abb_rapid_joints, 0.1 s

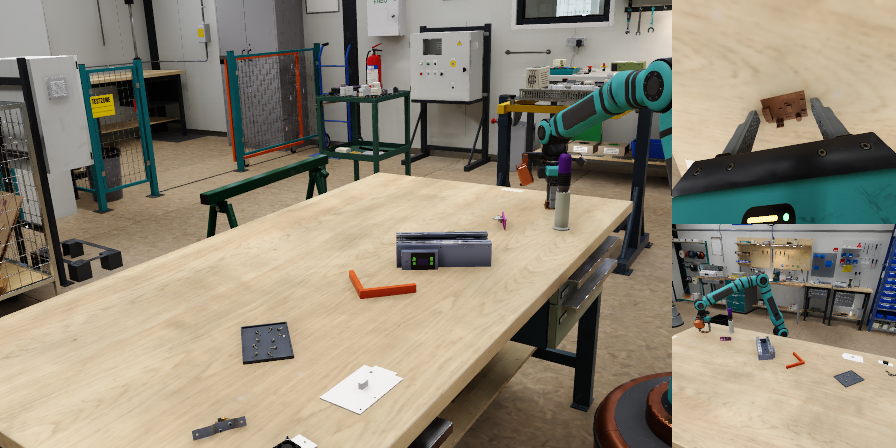R joints 52 18 97 -1 66 -68, 519 -589 781, -1 0 -100, -27 96 0, 72. Base. Camera 205 1479 1361, 45 -84 -30, -89 -46 -5
MoveAbsJ [51.7,17.8,96.6,-1.4,66.2,-67.5], vmax, fine, tool0;
g_MoveTo 71.7;
Set_base [0.0,0.0,0.0];

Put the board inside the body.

MoveAbsJ [51.7,18.0,97.2,-1.4,65.3,-67.5], vmax, fine, tool0;
